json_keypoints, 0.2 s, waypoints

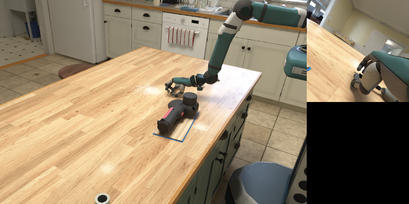R 656 237 12, 43 29 -85, 87 13 48, 3, tips 18 34 106, 18 61 108, 6 43 72. Base. Camera 78 1395 653, 45 -76 -47, -85 -52 4
{"arm": {"points": [604.3, 202.4, 114.2, 646.2, 236.0, 6.2, 666.4, 239.0, 17.5], "thumb": [18.0, 33.6, 106.3], "index": [18.2, 60.8, 107.7], "middle": [6.5, 43.1, 72.4]}, "base": [0.0, 0.0, 0.000]}

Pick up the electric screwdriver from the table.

{"arm": {"points": [603.2, 201.6, 118.6, 645.0, 235.2, 10.6, 665.2, 238.2, 21.9], "thumb": [18.1, 33.0, 106.3], "index": [18.8, 60.2, 107.6], "middle": [6.4, 43.1, 74.0]}}
